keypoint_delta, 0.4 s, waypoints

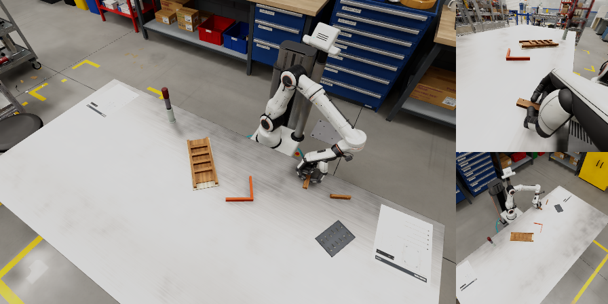R 393 1077 677, -20 87 -46, -92 0 40, 3, tips 24 49 154, 25 85 157, 9 62 105, -14 57 94, -30 55 84. Base. Camera 1847, 0 78 63, 100 0 0

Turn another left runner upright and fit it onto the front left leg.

R501501501495500501503500497t500503500i500494500m500501500r500500500l500500500 B500500500
